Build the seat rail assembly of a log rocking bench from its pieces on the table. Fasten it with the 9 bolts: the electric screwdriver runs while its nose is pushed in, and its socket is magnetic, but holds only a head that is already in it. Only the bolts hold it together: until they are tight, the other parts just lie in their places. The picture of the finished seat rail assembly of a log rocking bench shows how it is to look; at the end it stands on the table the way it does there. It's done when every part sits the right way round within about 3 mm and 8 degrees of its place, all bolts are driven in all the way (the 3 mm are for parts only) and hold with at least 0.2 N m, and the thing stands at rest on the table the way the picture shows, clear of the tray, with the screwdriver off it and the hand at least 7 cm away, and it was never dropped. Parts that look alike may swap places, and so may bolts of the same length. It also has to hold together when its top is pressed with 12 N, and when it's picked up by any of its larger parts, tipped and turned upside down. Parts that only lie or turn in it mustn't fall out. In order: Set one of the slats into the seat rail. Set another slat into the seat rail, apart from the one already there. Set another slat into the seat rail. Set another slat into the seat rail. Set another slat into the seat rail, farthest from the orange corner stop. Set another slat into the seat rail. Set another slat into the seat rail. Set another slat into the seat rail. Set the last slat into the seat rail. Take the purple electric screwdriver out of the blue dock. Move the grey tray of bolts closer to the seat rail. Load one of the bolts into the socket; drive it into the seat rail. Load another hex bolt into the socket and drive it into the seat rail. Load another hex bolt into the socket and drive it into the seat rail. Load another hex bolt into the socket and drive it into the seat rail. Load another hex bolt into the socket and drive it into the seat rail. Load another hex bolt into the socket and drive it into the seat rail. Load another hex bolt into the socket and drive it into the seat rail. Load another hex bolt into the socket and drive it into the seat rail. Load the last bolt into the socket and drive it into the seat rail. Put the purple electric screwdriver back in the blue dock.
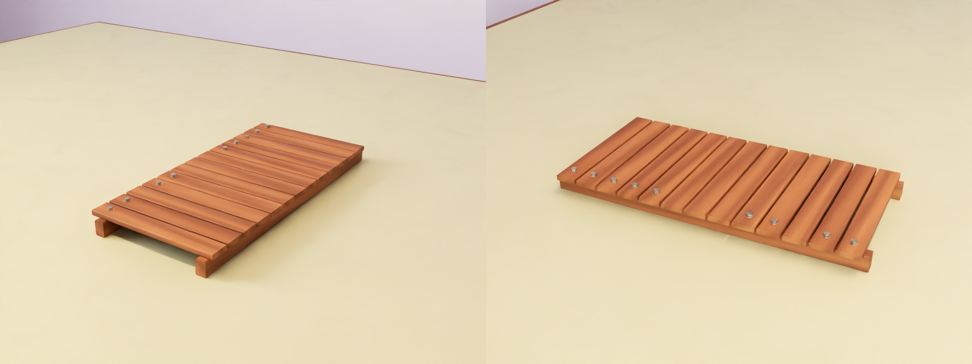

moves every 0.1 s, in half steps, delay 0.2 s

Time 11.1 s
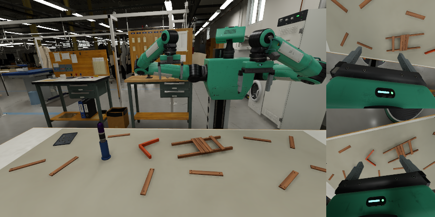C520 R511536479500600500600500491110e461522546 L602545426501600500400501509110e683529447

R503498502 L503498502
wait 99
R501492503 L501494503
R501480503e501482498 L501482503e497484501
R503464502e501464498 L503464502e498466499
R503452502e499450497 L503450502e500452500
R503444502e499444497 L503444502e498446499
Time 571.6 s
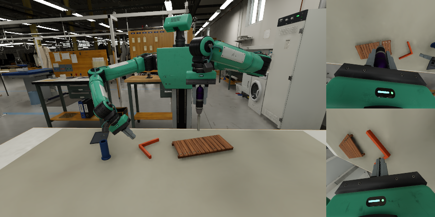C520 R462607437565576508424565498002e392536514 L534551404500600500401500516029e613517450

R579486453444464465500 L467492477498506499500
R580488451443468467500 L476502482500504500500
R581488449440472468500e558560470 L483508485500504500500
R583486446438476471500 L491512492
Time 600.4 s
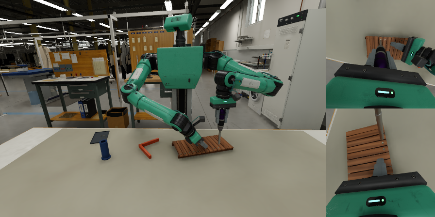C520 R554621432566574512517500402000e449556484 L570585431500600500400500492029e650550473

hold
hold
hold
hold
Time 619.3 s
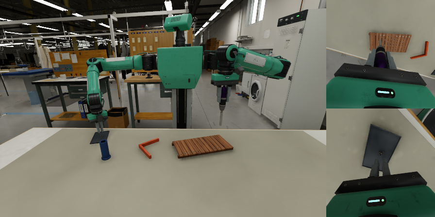C520 R395617479500600500577500564010e372518558 L570558431500600500400500492029e652526468

R503492511500436500500
R504492509500428500500
R504494509500426500500
R502492508500426500500
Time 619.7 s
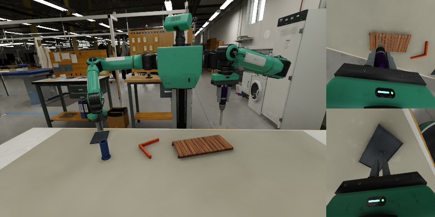C520 R395616480500600500547500588010e372518560 L570558431500600500400500492029e653525468

R502492508500426500500
R502494508498424499500e500494500
R504496509498424499500 Le497506498
R504494509500424500500
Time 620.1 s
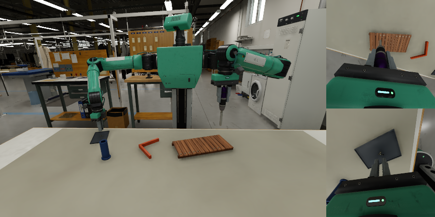C520 R396615482500600500495500600010e372517561 L570558431500600500400500492029e653525468

R503496511500426500500e500498500
R502496508500428500500
R503502507500432500500
R501508506500444500500
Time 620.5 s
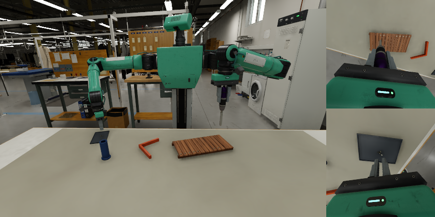C520 R396615483500600500443500582010e372517563 L570558431500600500400500492029e652525468

R501512503500462500500
R501510503500478500500
hold
hold
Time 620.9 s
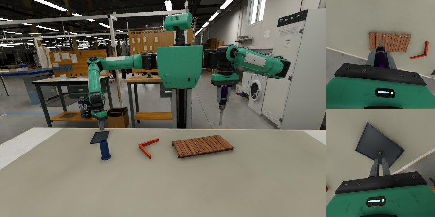C520 R396617484500600501418500557010e372517562 L570558431500600500400500492029e652525468

R502498501
hold
hold
hold
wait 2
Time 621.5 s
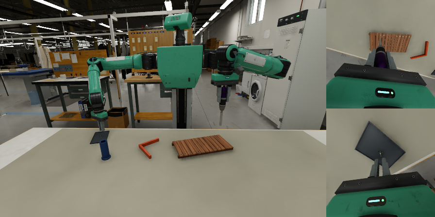C520 R396617484500600500417500555010e372517562 L570558431500600500400500492029e652525468

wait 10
R501498503
R502512504499502502500
R503530507497504501500
R501536506
R501532506
R502520501
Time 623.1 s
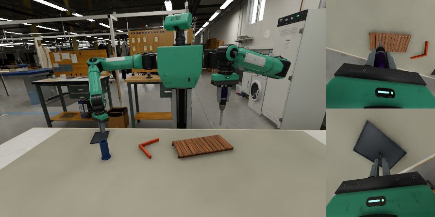C520 R396623485500600500418500557010e372519561 L570558431500600500400500492029e652525468

hold
R502498501
hold
hold
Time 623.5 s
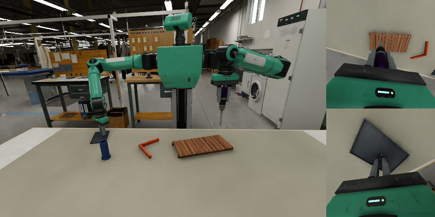C520 R396626485500600499418500557010e372520560 L570558431500600500400500492029e652525468

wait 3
R502500501500502500500
R502502501
R502504501
R502506501
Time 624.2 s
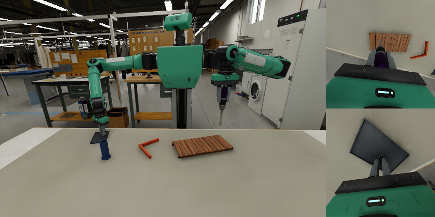C520 R396626485500600499418500557010e372520559 L570558431500600500400500492029e652525468

hold
R501500503
R501498503500500500497
R501498503500500500504
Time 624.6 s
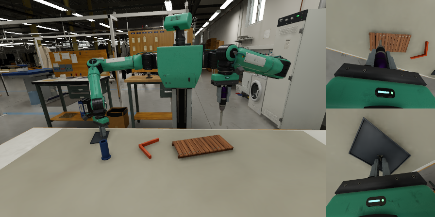C520 R396627484500600500418500557010e372520559 L570558431500600500400500492029e652525468

hold
R500498500
R499498497
R498498496
R498498496
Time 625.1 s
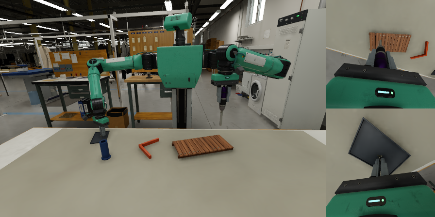C520 R396627484500600500418500557004e372520559 L570558431500600500400500492029e652525468

R497498498
R500500500
R502502501
hold
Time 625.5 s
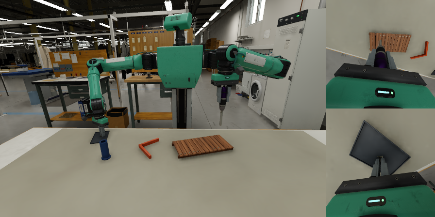C520 R395627483500600500418500557004e372520558 L570558431500600500400500492029e652525468

R502498501
hold
hold
hold
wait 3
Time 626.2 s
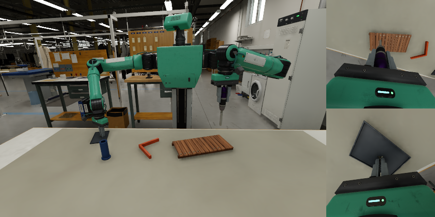C520 R395627483500600500418500557004e372520558 L570558431500600500400500492029e652525468

R501498503500500500497
hold
hold
hold
hold
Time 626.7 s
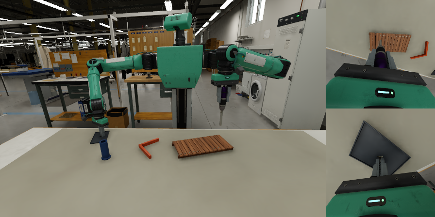C520 R395627483500600500418500557002e372520558 L570558431500600500400500492029e652525468

R502498501499500502504
hold
hold
hold
hold
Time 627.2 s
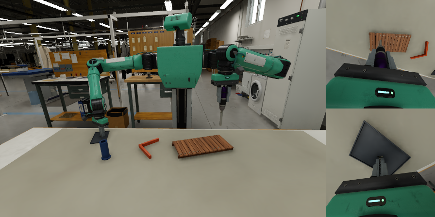C520 R395627483499600499418500557002e372520558 L570558431500600500400500492029e652525468

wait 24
R501492503 L500496500
R502472501 L493496496
R504452498501498498500 L486494492500502500500
R518436490504488493500 L483492489e479492485
R537434478506478487500 L478492486500504500500e479482485
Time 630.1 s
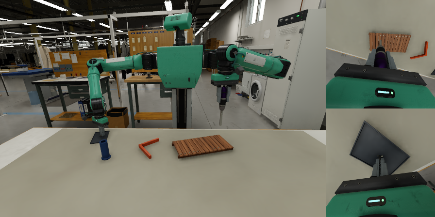C520 R396624483500600499418500557002e372519560 L569558430500600500400500492029e651525467

R562450461504472482500 L477492481499504502500e476476482
R581470449504466479500 L473492479500506500500
R589484444500462477500 L472492478500506500500
R592486442498460473500 L466488474499506502500
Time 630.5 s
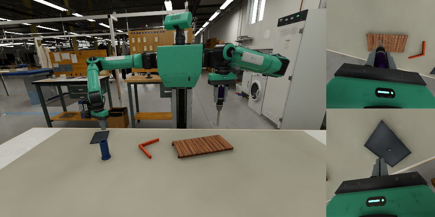C520 R405613477510599503410507543002e373517553 L564557426500600500400500495029e646522463

R593490445496460469500 L464488475497508501500
R591490444491458469500 L462486474498508499500
R592490442488458467500e526522431 L461488471500508500500
R591490441484458464500 L461488471500508500500e453490478
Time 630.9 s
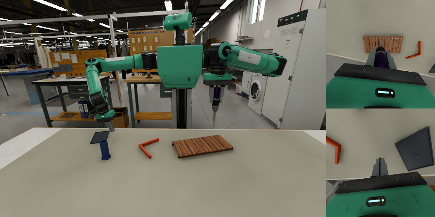C520 R424611465528596508405526515002e378521538 L556555420500600499400500500029e637521459

R592488439480458464500 L461488471500510500500
R594486440474460463500 L461482471499510502500
R594490443469462462500 L464490475499510502500
R594490440467464463500 L462488474497508501500
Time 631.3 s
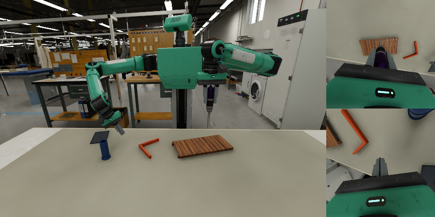C520 R443609452549587509415550481002e384527526 L548553414501600500400501507029e628519454

R592488439464466463500 L462488474498508499500
R592488439459470463500 L461488471500508500500
R590486438457474464500e550558461 L461490471500508500500
R590486438456478465500 L463490472500508500500
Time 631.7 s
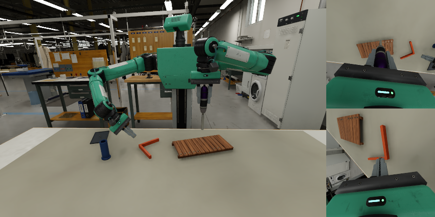C520 R463606438569572505440561448002e391539517 L539551408501600500401501513029e618517451

R590486438453482469500 L465490476499508502500
R592490439452484470500 L467494477499506502500
R589484440451488472500 L472492478497504501500
R589486440453492473500 L474498481498504499500
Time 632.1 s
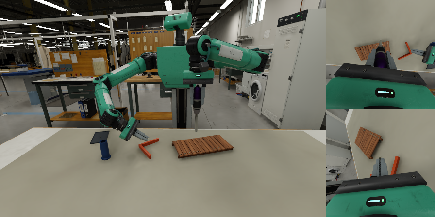C520 R482604425585553497465551421002e403551509 L531550401500600500402500519029e608514449

R587486439454496476500 L480504487500504500500
R589488440457498478500 L486508492
R592486439458500481500 L496512495
R589486444463504484500 L500512500
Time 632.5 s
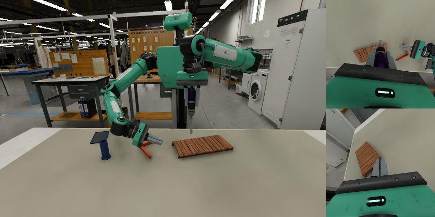C520 R500601411593533488478527406002e419563503 L526551397500600500402500522029e602514449

R584484456468506487500e580524470
R574486468475504491500
R560486479486502496500
R545490488494502499500
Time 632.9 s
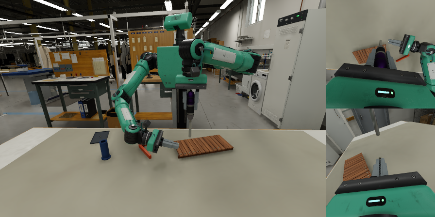C520 R517599401596520480479507403002e432568498 L526553396500600500402500522029e601515449

R524492496
hold
hold
hold
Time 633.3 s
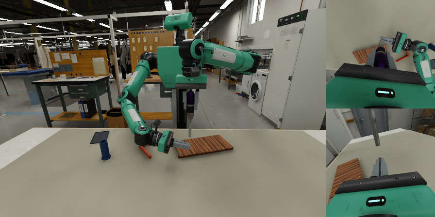C520 R527597398596516478477500403002e440569495 L526553397500600500402500522029e601515449

hold
hold
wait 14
L502504504
L501516506
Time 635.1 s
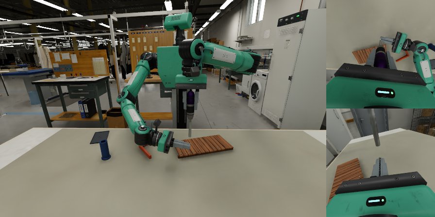C520 R526597398596516478477500403002e440569495 L526553397500600500402500522029e601515449

L501528506
L501530506
L503524507
L501514506
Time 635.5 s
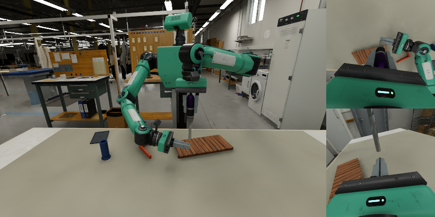C520 R526597398596516478477500403002e440569495 L526559397500600500402500522029e602518449

L501508503
L501506503
L501504503
L501502503
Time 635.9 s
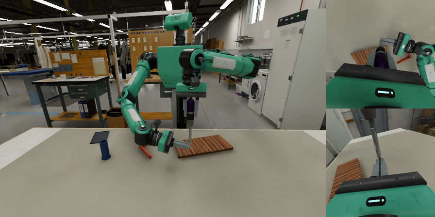C520 R526597398596516478477500403002e440569495 L526562397500600500402500522029e603520449

L499502502
hold
hold
hold
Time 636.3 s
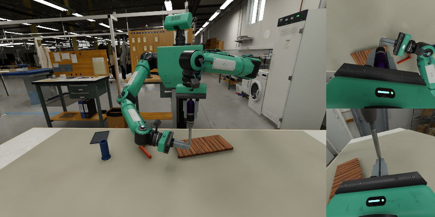C520 R526597398596516478477501403002e440569495 L526563397500600500402500522029e603521449

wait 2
L501498503
L503498502
L503498502500504500500
L500498504500510500500
L497498505498518499500
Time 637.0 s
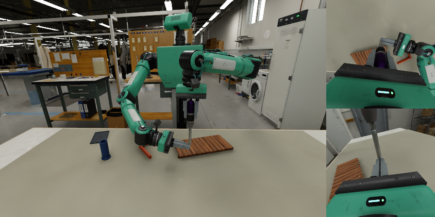C520 R527597398596516478477500403002e440569495 L526563397500600500403500523029e603521449

L500498504498530499500
L501498503500540500500
L499498502500556500500e491494499
Re508498495 L494498501500572500500
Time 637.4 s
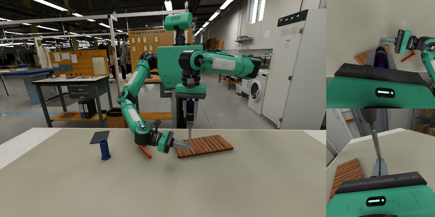C520 R526597398596516478477500403002e440569495 L526562397500600499408500538029e603521449

L496498502500584500500e491494499
L500500504500590500500
L501494503499594502500
L500498504499572502500
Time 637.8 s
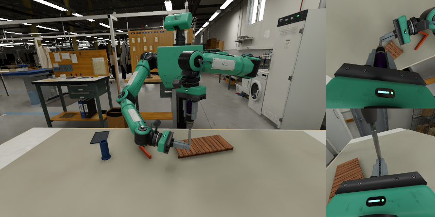C520 R526597398596516478477500403002e440569495 L525563397500600500448500585029e603519449

L501496503500508500500
L501496503500444500500e494498499
L502496501499414502500
L502496501500408500500
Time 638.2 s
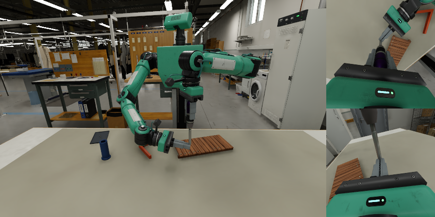C520 R527597398596516478478500403002e439569495 L526563397500600500457500590029e603519449

L502496501500406500500
L502498504498408499500e493504500
Re512496496 L502498504498418499500
L502498504500436500500e494500499
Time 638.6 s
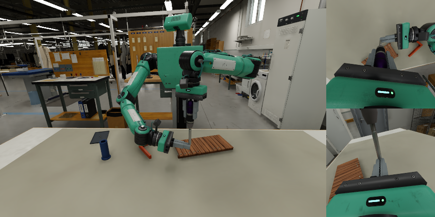C520 R526597398596516478478501403002e440569495 L526563397500600500410500544029e603520449

L501502503500474500500
L500494500500504500500
L501496503
L501498503500504500500
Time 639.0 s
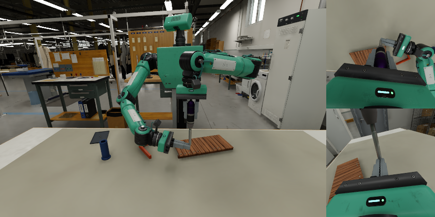C520 R526597398596516478477500403001e439570495 L526563397500600500402500519029e603520449

hold
hold
hold
hold
hold
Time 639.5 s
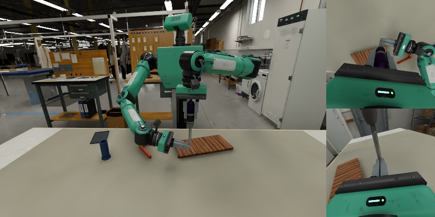C520 R526597398596516478477500403001e439570495 L526563397500600500402500522029e603520449

L501496503
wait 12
R501498503500500500514
R501498503500500500509
hold
hold
hold
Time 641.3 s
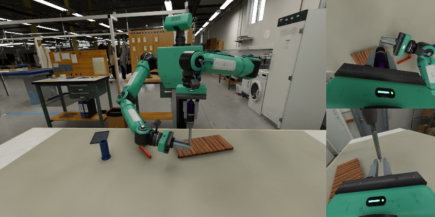C520 R527597398596516478477501403010e439570495 L526563397500600500402500522029e603520449

hold
R495496504
R487494506
R476494509
R462490512
R449488513 L503492507
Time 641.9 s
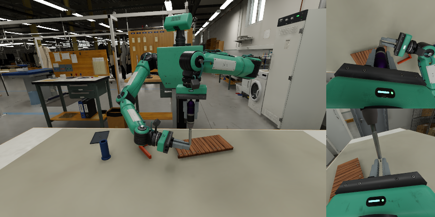C520 R525597398596516478477501403010e437570496 L526563397500600500402500522029e603520449

R447488514 L513482513498498499500
R463492517500498500497 L528480522500496500500
R501500524501494506497 L550492533500494500500
R538510530504488509497 L567508544500492500500
